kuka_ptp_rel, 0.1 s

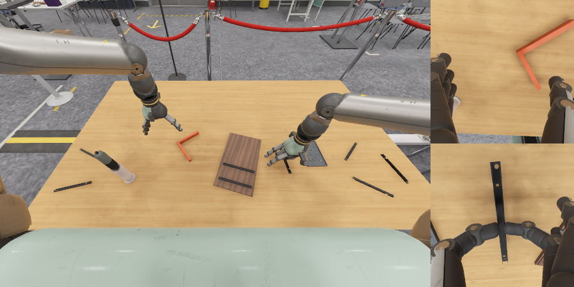R joints 101 60 -121 112 -66 -1 46, 456 -325 35, -1 5 -100, -7 100 5, 4, tips 0 -12 129, 23 78 145, 0 9 131, -23 78 145. L joints 115 34 -127 98 -65 17 -120, 558 234 133, 0 0 -100, 0 -100 0, 126, tips 0 76 145, 23 -74 147, 0 -74 147, -23 -74 147. Torso joints 677. Base. Head 0 55. Camera 127 -1 633, 57 0 -82, 0 -100 0

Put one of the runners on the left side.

R: PTP_REL {A1 0.49, A2 -1.59, A3 0.46, A4 -0.72, A5 -0.65, A6 1.00, A7 -1.81}
R: GRIP(0.0)
